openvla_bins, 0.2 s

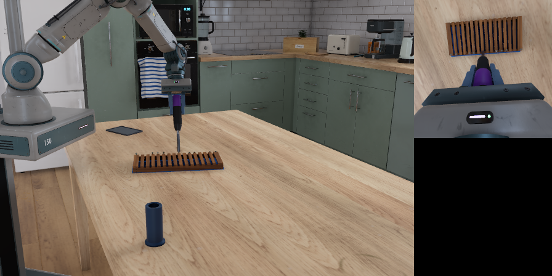R -112 -100 1648, 5 99 -13, -99 3 -13, 31. Base. Camera 513, 0 -96 -27

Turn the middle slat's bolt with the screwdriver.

131 127 114 155 129 131 50 128 128 128
